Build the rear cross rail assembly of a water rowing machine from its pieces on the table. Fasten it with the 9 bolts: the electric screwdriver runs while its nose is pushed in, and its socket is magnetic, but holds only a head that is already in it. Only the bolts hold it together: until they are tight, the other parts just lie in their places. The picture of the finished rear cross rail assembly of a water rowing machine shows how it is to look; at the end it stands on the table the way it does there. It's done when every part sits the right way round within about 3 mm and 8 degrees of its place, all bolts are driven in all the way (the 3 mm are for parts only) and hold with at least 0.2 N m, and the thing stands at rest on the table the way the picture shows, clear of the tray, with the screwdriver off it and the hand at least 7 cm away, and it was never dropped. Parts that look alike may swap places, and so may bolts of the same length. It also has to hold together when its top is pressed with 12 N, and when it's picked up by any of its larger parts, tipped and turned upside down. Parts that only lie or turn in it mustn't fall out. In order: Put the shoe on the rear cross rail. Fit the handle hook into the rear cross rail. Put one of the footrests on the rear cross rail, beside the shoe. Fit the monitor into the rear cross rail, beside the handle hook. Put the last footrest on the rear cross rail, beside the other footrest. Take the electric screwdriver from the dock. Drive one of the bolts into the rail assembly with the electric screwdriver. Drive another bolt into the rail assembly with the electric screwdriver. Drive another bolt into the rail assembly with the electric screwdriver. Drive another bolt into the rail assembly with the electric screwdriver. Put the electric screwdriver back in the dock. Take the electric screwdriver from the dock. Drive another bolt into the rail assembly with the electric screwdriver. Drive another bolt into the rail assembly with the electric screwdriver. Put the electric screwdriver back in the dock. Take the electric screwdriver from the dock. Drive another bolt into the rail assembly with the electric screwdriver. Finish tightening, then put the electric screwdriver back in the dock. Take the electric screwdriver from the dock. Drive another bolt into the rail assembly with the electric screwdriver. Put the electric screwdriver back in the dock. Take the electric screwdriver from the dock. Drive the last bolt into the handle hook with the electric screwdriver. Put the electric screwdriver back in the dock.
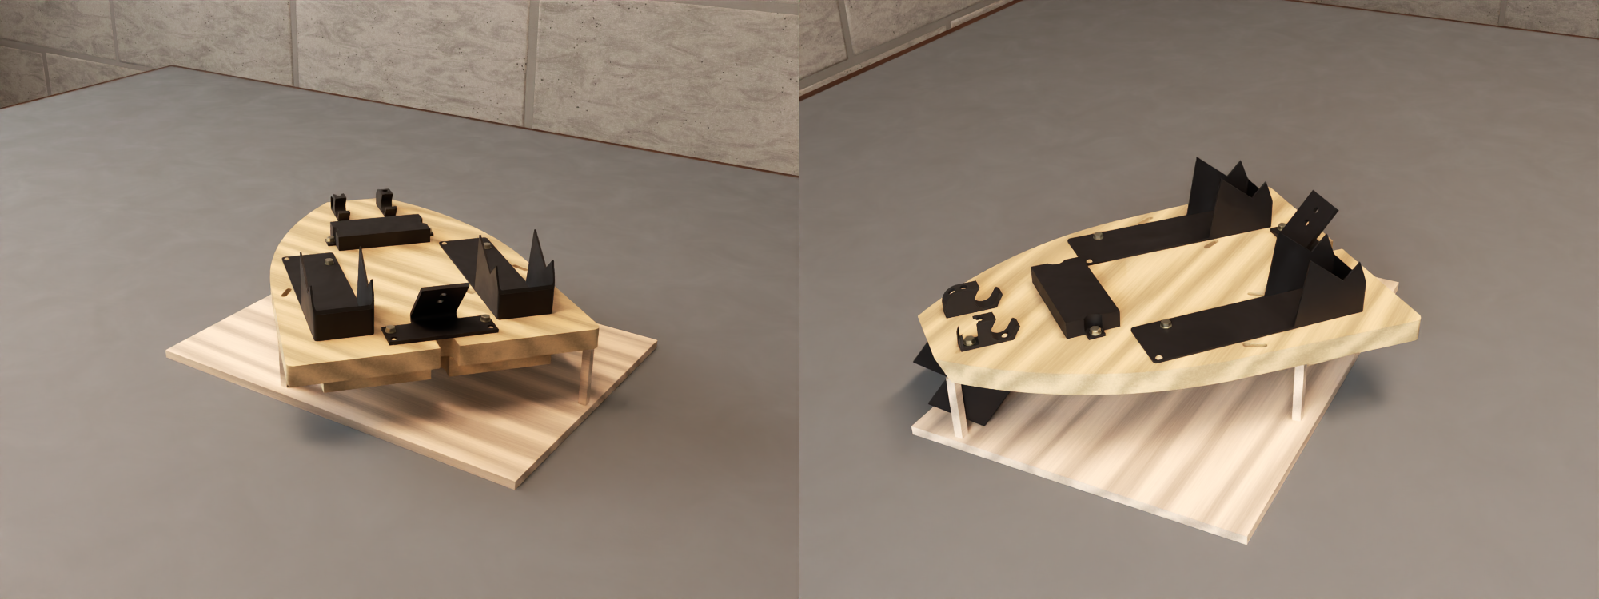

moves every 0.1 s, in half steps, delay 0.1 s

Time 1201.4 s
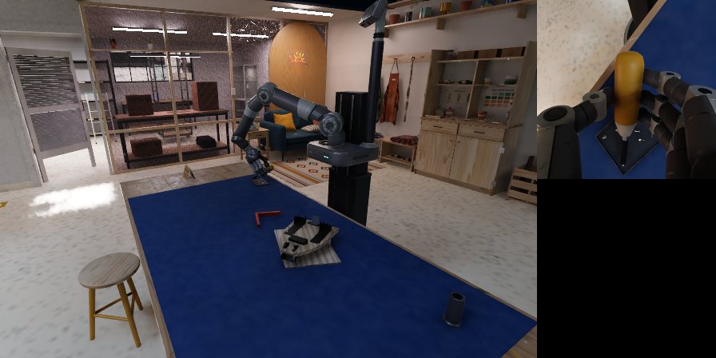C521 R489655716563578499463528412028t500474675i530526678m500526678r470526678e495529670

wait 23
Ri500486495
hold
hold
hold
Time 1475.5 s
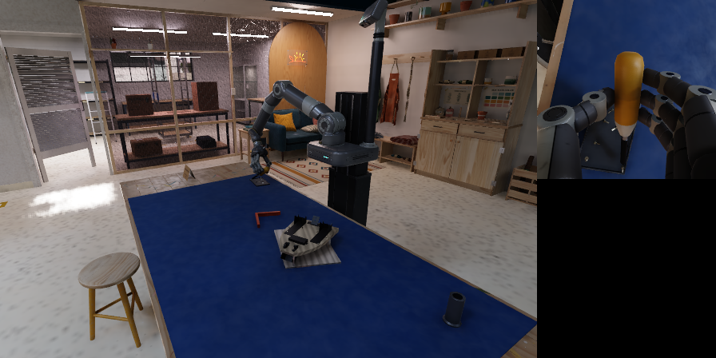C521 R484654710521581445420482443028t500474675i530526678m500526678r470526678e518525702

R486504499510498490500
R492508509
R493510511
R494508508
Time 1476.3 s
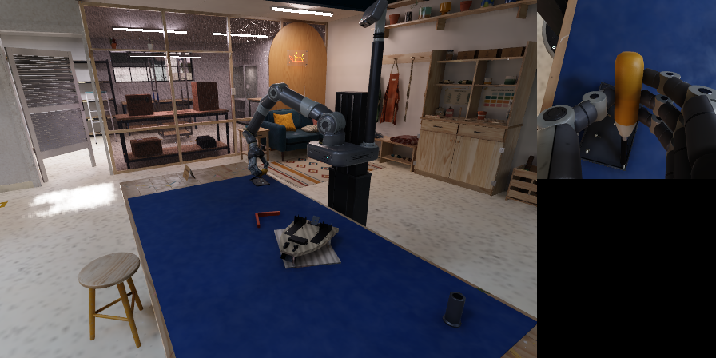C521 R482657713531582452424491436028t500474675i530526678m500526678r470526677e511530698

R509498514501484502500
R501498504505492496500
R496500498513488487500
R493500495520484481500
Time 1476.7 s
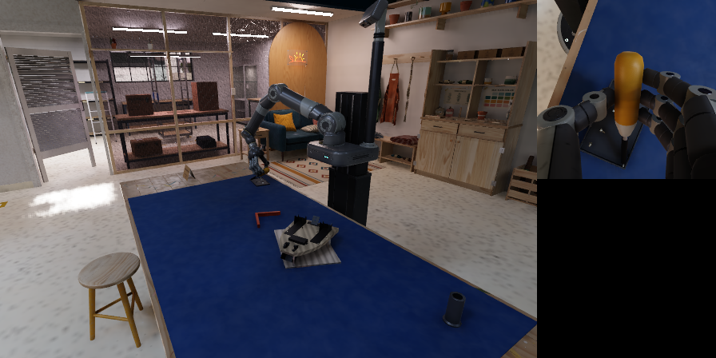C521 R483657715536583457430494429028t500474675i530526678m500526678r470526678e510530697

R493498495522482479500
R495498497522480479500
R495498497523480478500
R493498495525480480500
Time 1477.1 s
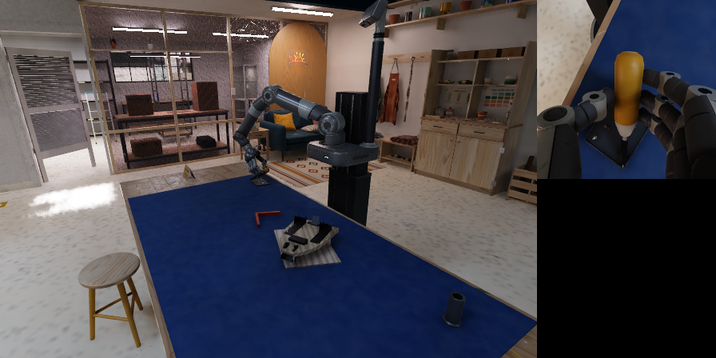C521 R483657715556580480443519420028t500474675i530526678m500526678r470526677e500533683

R493498495525480480500
R495498497523480478500
R495498497523480478500
R495496497520482483500
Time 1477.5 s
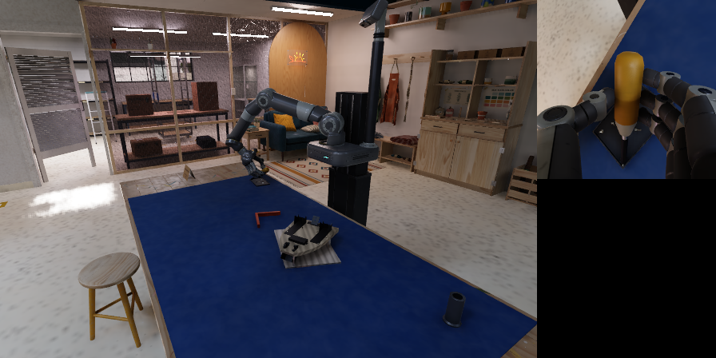C521 R482657714568573499458538418028t500474675i530526678m500526678r470526678e494536674

R496494498511490491500
R500494500
R503496497
R505496493
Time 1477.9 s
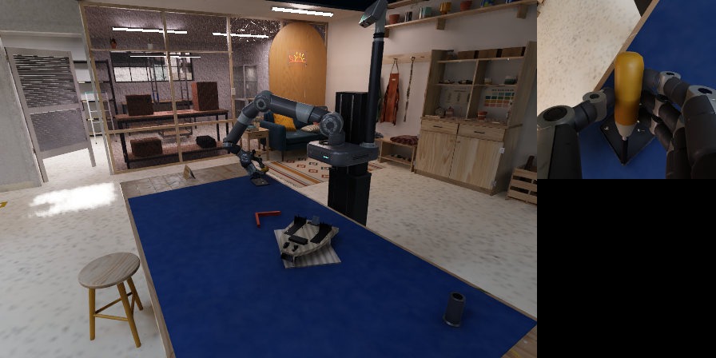C521 R482656714572569508466546418028t500474675i530526678m500526678r470526677e491539668

R506494492
R511492491
R514490486
R513492487
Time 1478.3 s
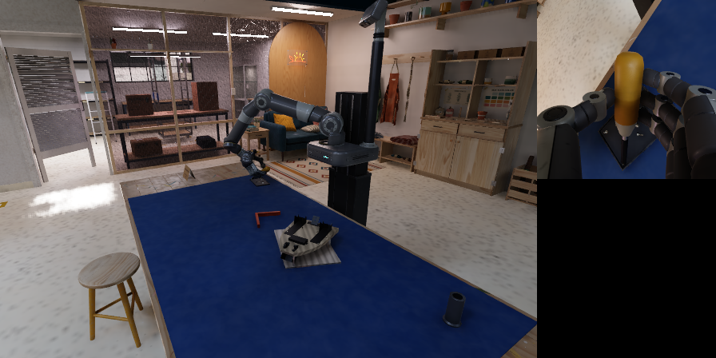C521 R484654712572569509466546418028t500474675i530526678m500526678r470526677e491536666

R506496492
R502498499
hold
hold
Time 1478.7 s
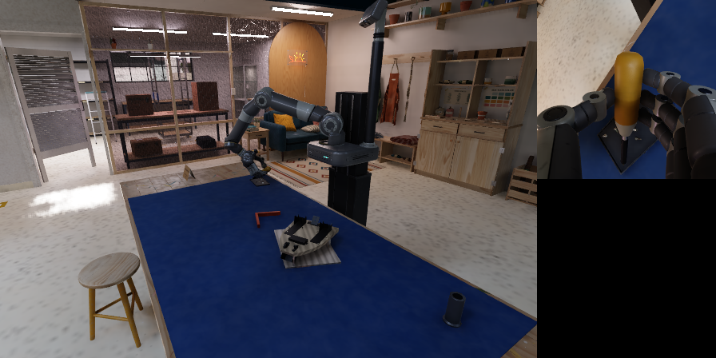C521 R485654711572569509466546418028t500474675i530526678m500526678r470526677e492535666

hold
hold
hold
hold
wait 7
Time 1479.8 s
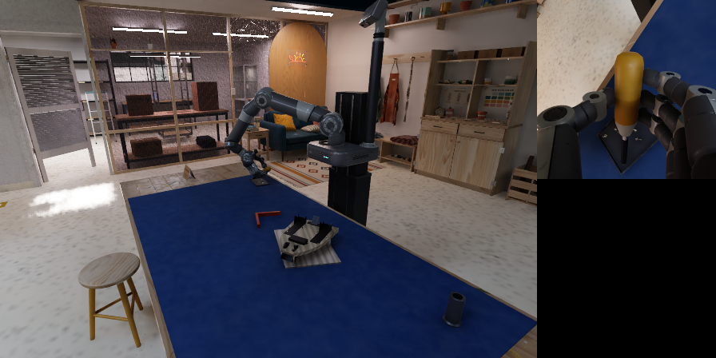C521 R485654711572569509466546418028t500474675i530526678m500526678r470526677e492535666

hold
hold
hold
hold
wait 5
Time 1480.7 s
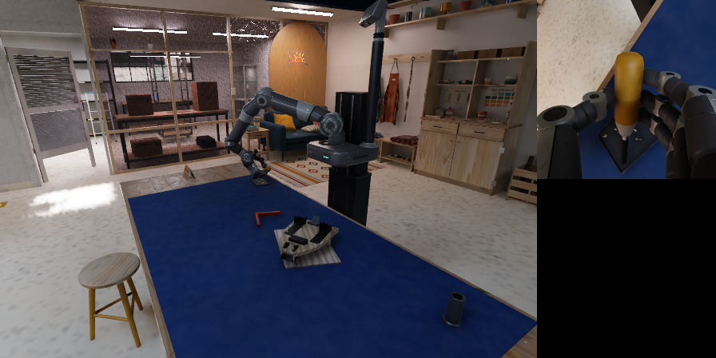C521 R485654711572569509466546418028t500474675i530526678m500526678r470526677e492535666

hold
hold
hold
hold
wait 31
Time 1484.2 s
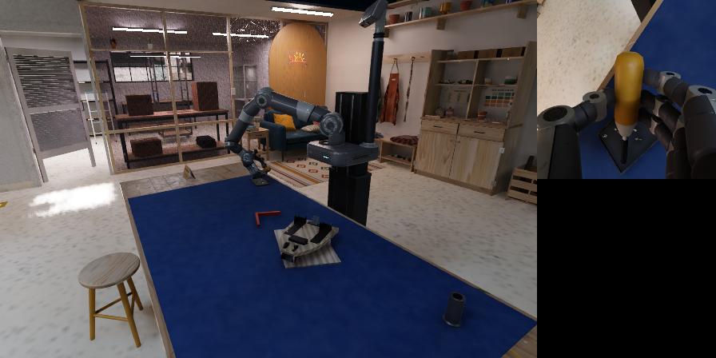C521 R485654711572569509466546418028t500474675i530526678m500526678r470526677e492535666

hold
hold
hold
hold
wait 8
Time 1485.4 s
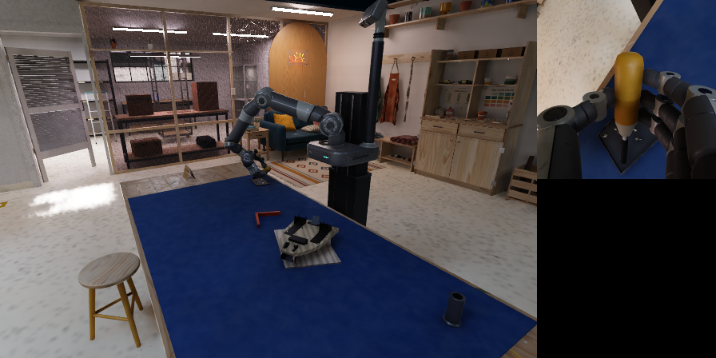C521 R485654711572569509466546418028t500474675i530526678m500526678r470526677e492535666

hold
hold
hold
hold
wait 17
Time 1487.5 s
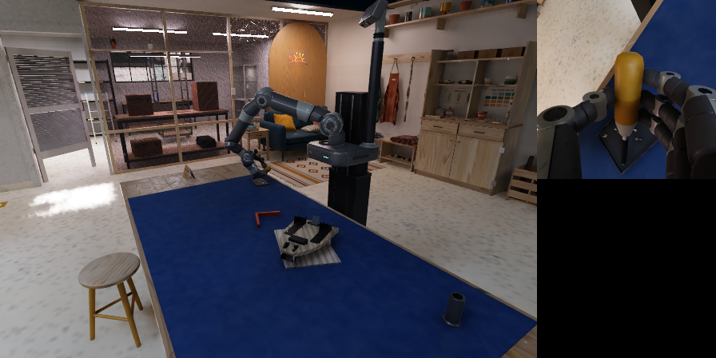C521 R485654711572569509466546418028t500474675i530526678m500526678r470526677e492535666

hold
hold
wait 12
Rr500487496
hold
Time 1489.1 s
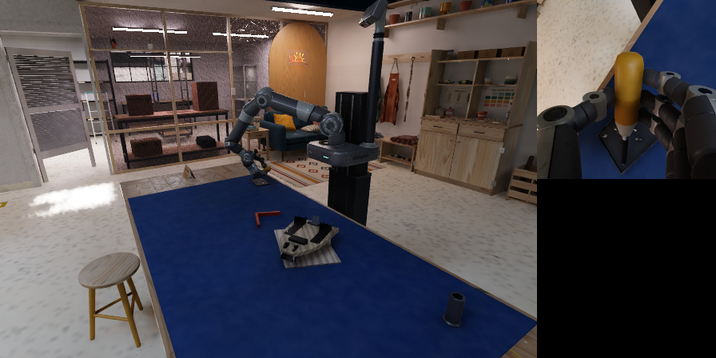C521 R485654711572569509466546418028t500475675i530526678m500526678r470526678e492535666

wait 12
Ri500486495
hold
hold
hold
hold
hold
hold
hold
hold
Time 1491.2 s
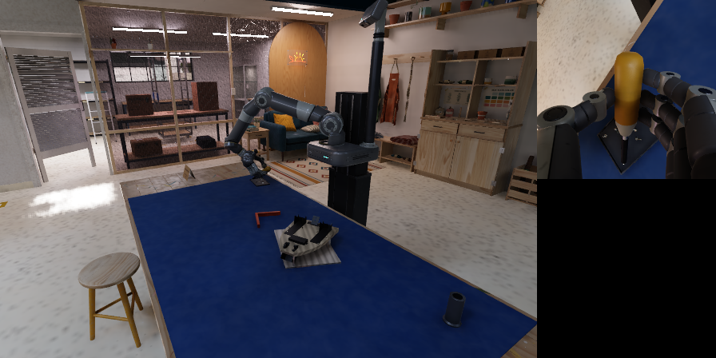C521 R485654711572569509466546418028t500475675i530526678m500526678r470526678e492535666

hold
hold
hold
hold
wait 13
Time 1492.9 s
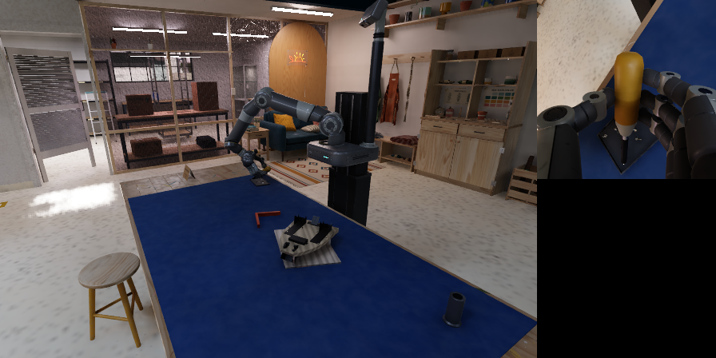C521 R485654711572569509466546418028t500475675i530526678m500526678r470526678e492535666

hold
hold
hold
hold
Rr500486495
hold
Ri500487496
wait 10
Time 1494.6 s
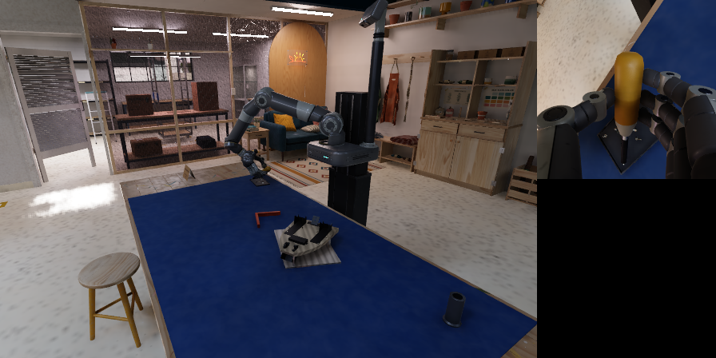C521 R485654711572569509466546418028t500475675i530526678m500526678r470526678e492535666

hold
hold
hold
hold
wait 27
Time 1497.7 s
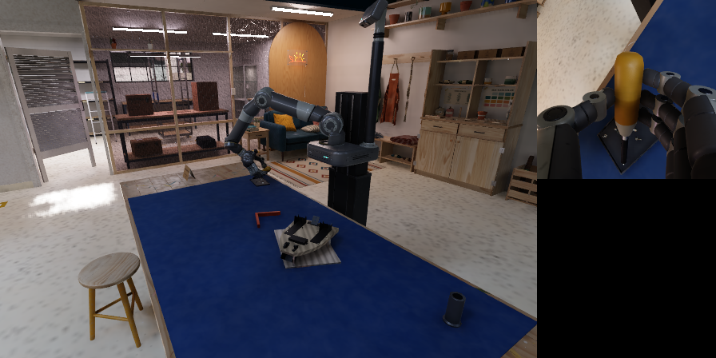C521 R485654711572569509466546418028t500475675i530526678m500526678r470526678e492535666

hold
hold
hold
hold
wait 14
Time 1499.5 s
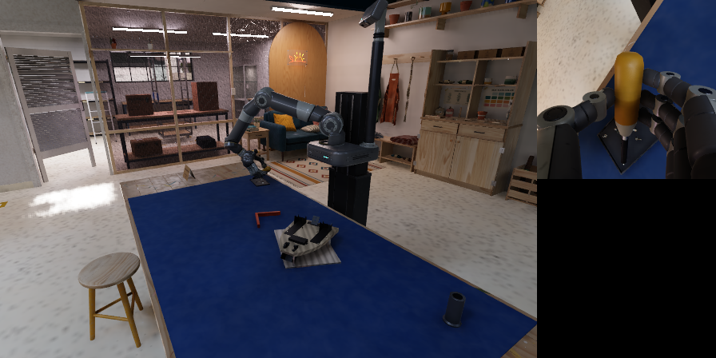C521 R485654711572569509466546418028t500475675i530526678m500526678r470526678e492535666

hold
hold
hold
hold
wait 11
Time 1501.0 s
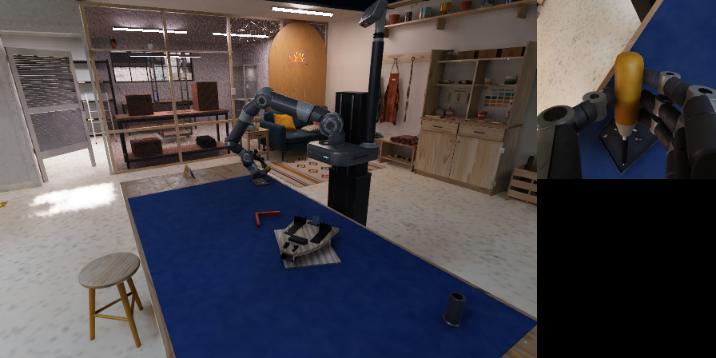C521 R485654711572569509466546418028t500475675i530526678m500526678r470526678e492535666

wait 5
R499496498
R498490494
R497482484499500498500
R498472466496500498500
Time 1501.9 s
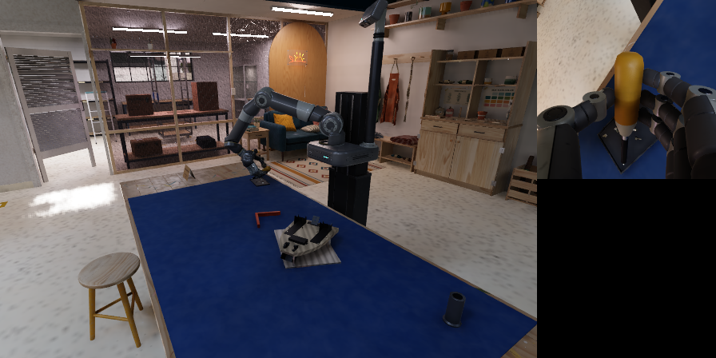C521 R485653710572569508466546418028t500474675i530526678m500526678r470526678e492534665

R498466447492502499500
R497462427489502499500
R498466416487504497500
R500472409486504496500
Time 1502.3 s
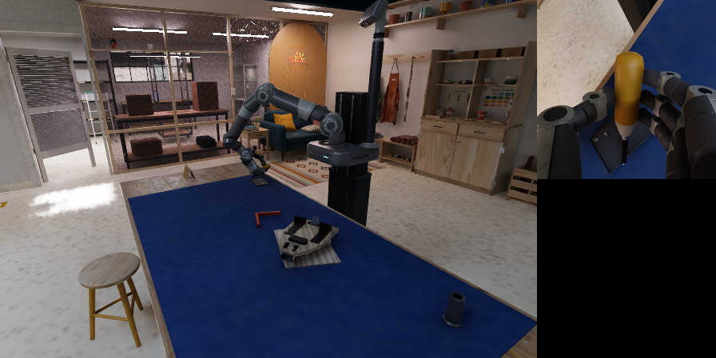C521 R484647699573568504466542416028t500474675i530526678m500526678r470526678e493528662

R502474408485504494500
R504476408485504494500
R506478410488504495500
R506480410486504493500
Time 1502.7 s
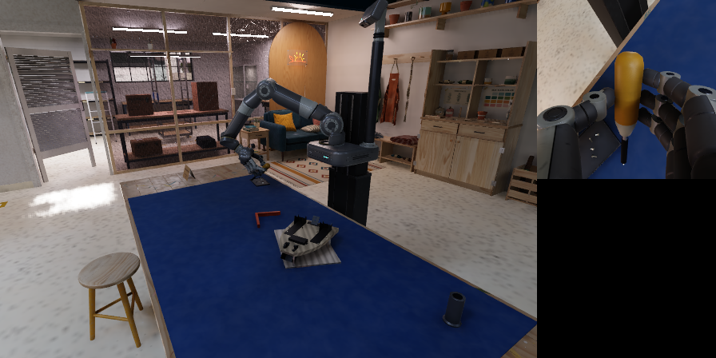C521 R485640676575566494465533412028t500474675i530526678m500526678r470526678e495521655

R509480410485504494500
R514482408485504494500
R518480405486504493500
R518478405486504493500
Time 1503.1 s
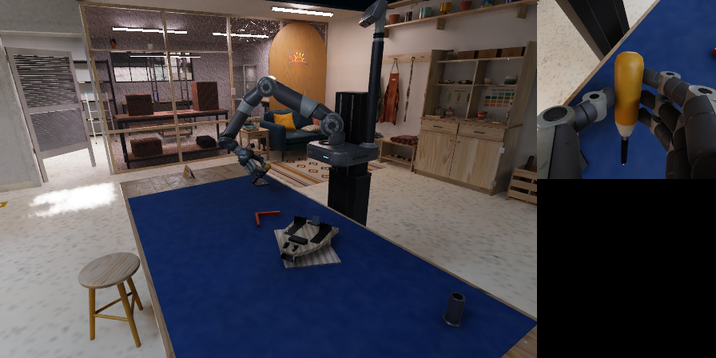C521 R487637658578562487464526410028t500474675i530526678m500526678r470526678e496519652

R518476405486504493500
R519474409485504491500e502490475
R520474414485504491500
R522478414488504492500
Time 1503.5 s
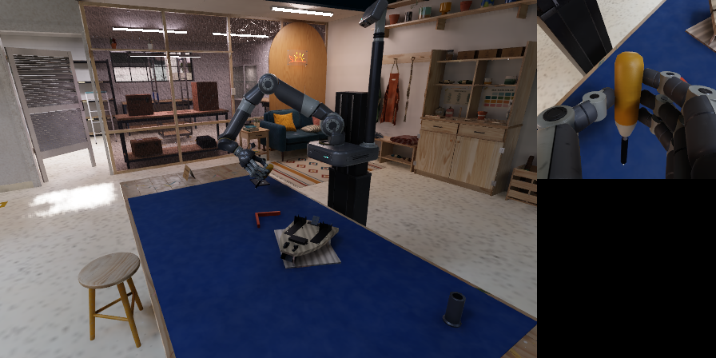C521 R492631634581554478463518409028t500474675i530526678m500526678r470526677e498515645

R527478413487504490500
R528476412487504490500
R530476413487506490500
R531478415487506490500
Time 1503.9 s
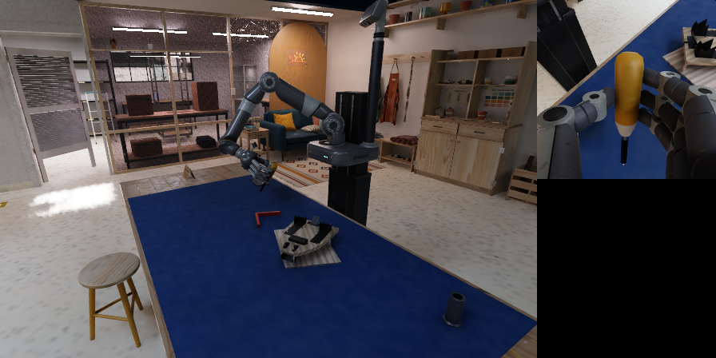C521 R498626614584546471462512408028t500474675i530526678m500526678r470526677e498514641

R535480417487504490500
R535478417488504489500
R538474417488504489500
R540472420487506487500e502498475
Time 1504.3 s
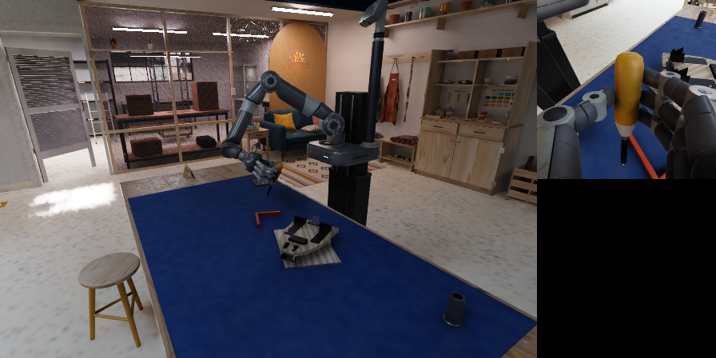C521 R506621595586536465460506409028t500474675i530526678m500526678r470526677e499513636

R540474420487506487500
R543480420487504487500
R547482419489504486500
R550482420490506485500
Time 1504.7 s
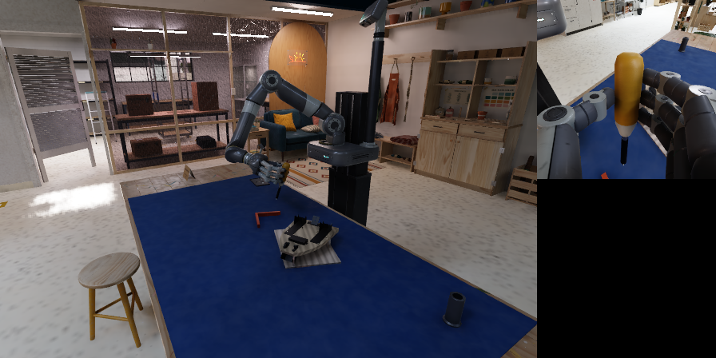C521 R516616577588524459458502409028t500474675i530526678m500526678r470526677e499514630

R552484421490506485500
R553490423490506485500e495516465
R553496425490506485500
R556504430490506485500
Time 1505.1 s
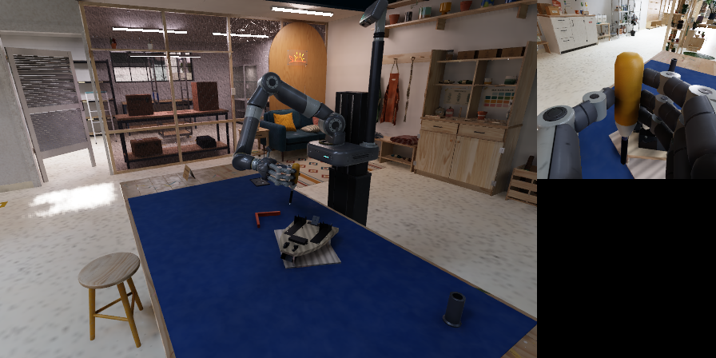C521 R527613559589510455455500411028t500475675i530526678m500526678r470526677e497518622

R553514438491506486500
R541526453495506488500
R529536469496506493500
R517538483r500487496e489538478
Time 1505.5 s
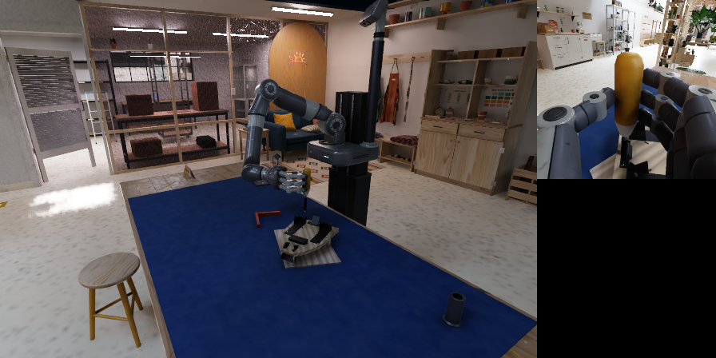C521 R537616547588500452452500412028t500474675i530526678m500526678r470526677e495525617

R508534494500502500500
R502524499
R501514502
R501508502
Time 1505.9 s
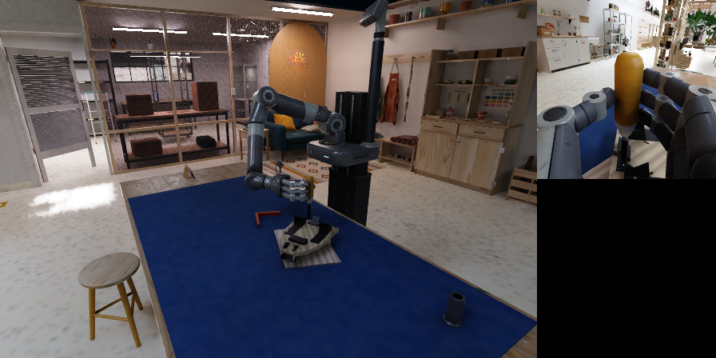C521 R539623545587498451451500413028t500475675i530526678m500526678r470526677e492533614

hold
R500500500
hold
hold
hold
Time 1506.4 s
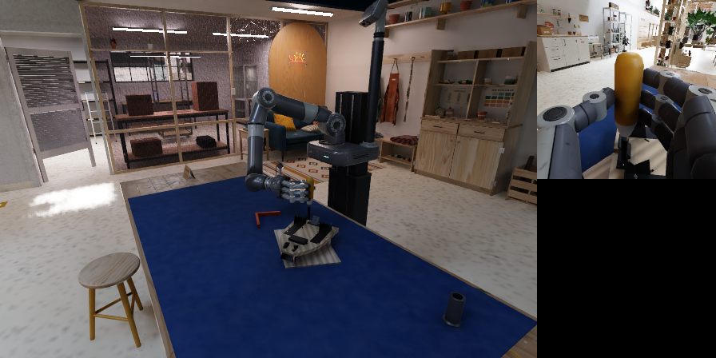C521 R539624545587498451451500413028t500475675i530526678m500526678r470526677e492533614

hold
hold
hold
hold
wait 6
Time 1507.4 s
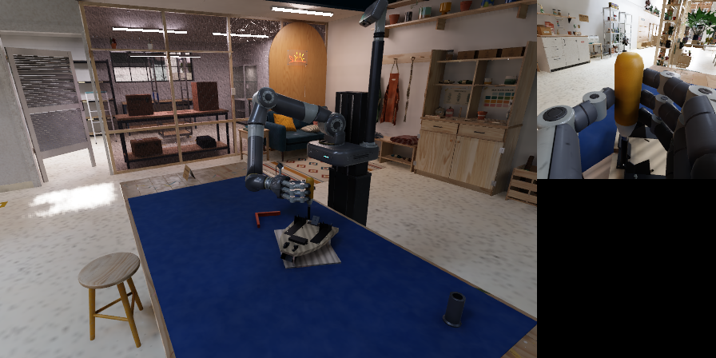C521 R539624545587498451451500413028t500475675i530526678m500526678r470526677e492533614

hold
hold
hold
hold
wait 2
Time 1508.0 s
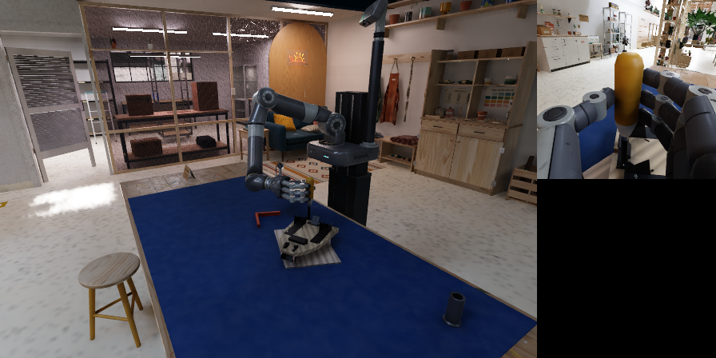C521 R539624545587498451451500413028t500475675i530526678m500526678r470526677e492533614

hold
Rt500523491
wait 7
Rm500489497
hold
hold
hold
hold
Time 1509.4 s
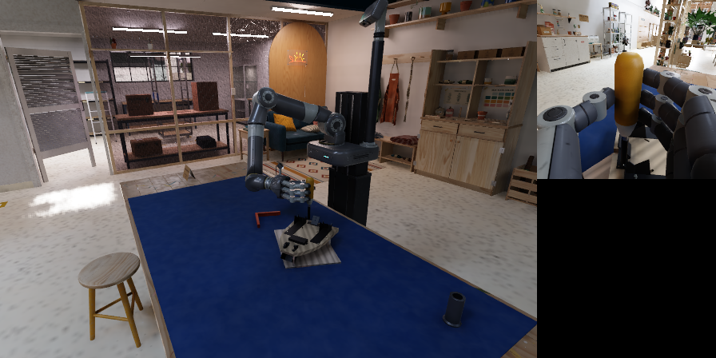C521 R539624545587498451451500413028t500475675i530526678m500526678r470526677e492533614

hold
hold
hold
hold
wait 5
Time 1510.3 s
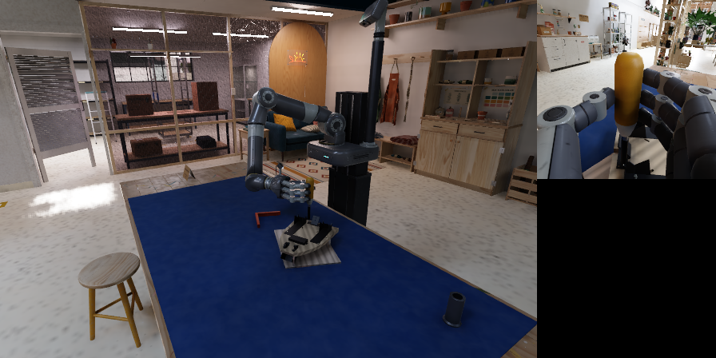C521 R539624545587498451451500413028t500475675i530526678m500526678r470526677e492533614

hold
hold
hold
hold
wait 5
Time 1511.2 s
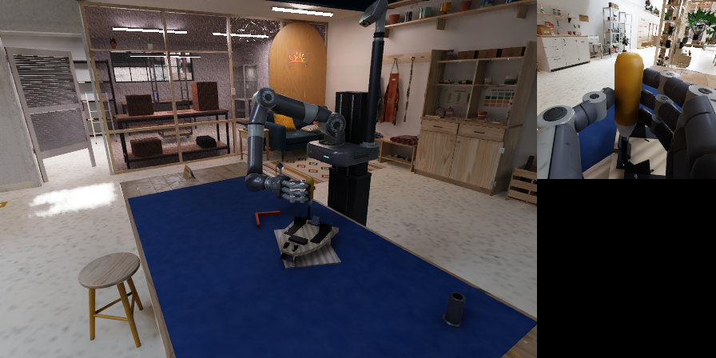C521 R539624545587498451451500413028t500475675i530526678m500526678r470526677e492533614

hold
hold
hold
hold
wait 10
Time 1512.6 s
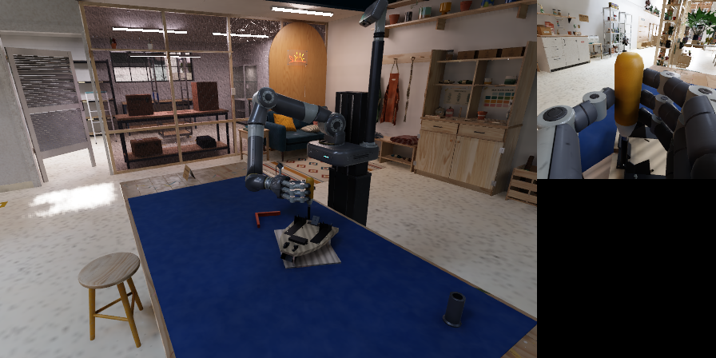C521 R539624545587498451451500413028t500475675i530526678m500526678r470526677e492533614

hold
hold
hold
hold
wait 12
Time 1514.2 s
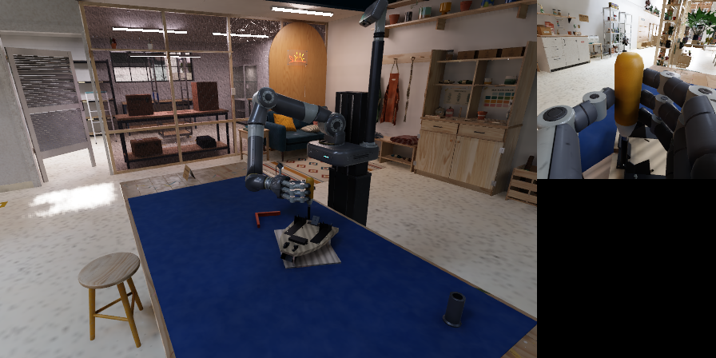C521 R539624545587498451451500413028t500475675i530526678m500526678r470526677e492533614

hold
hold
hold
hold
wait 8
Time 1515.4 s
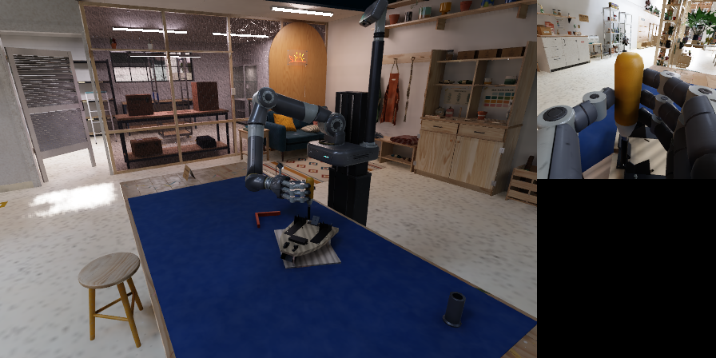C521 R539624545587498451451500413028t500475675i530526678m500526678r470526677e492533614

hold
hold
hold
hold
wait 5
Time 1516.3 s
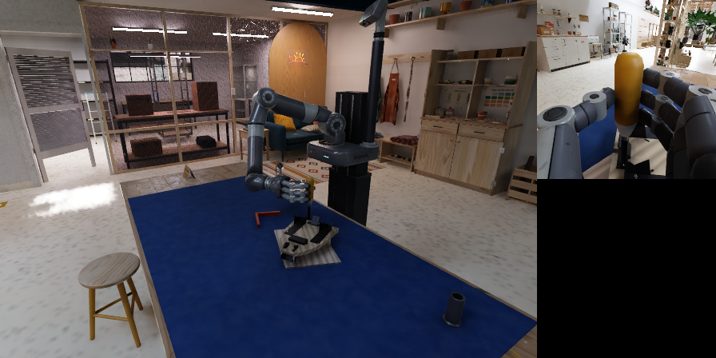C521 R539624545587498451451500413028t500475675i530526678m500526678r470526677e492533614

hold
hold
hold
hold
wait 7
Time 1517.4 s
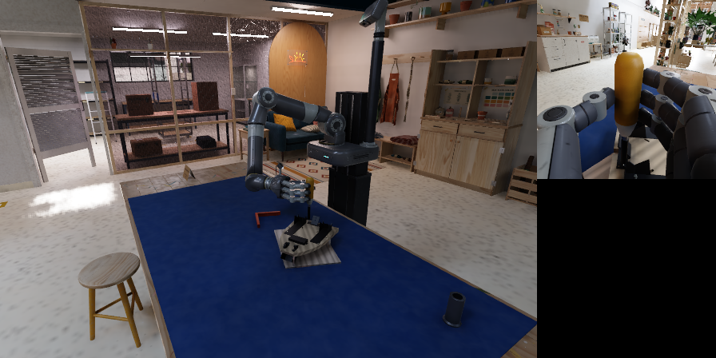C521 R539624545587498451451500413028t500475675i530526678m500526678r470526677e492533614

hold
hold
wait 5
R498500501499500498500
R497502503t500523490
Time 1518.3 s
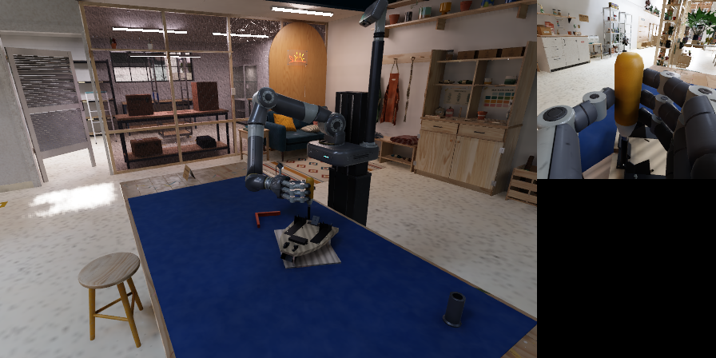C521 R539624545587498451451500413028t500475675i530526678m500526678r470526677e492534614

R497502503
R498502501
R500504500
R502504499
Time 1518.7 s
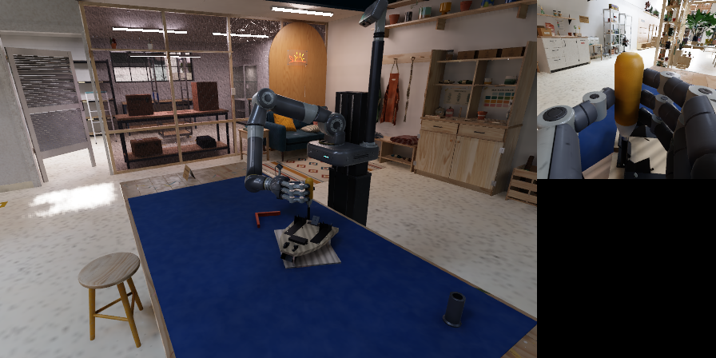C521 R539625545587497451451500413028t500475674i530526678m500526678r470526677e492535614

R502502499
R502502499
hold
hold
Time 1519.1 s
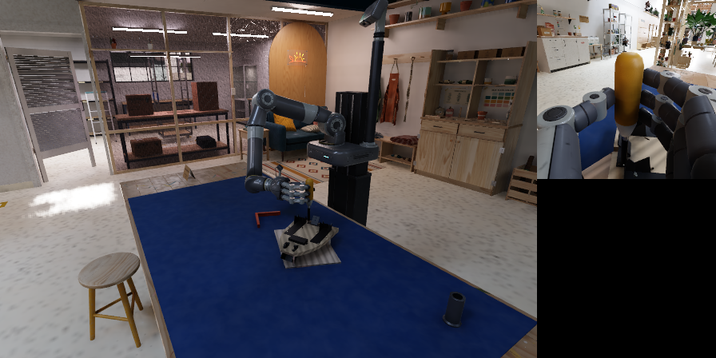C521 R539626545587497451451500413028t500475674i530526678m500526678r470526677e491536614

hold
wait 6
R500500500
R500502500
R502504499
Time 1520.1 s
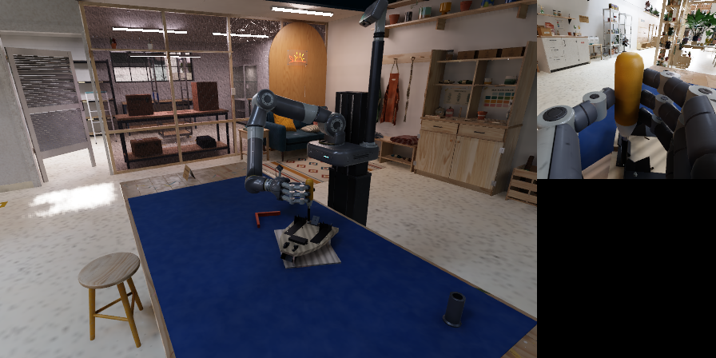C521 R539626545587498451451500413028t500475674i530526678m500526678r470526677e491536614

R503504500
R501504502
R500504500
R500506500r500487496
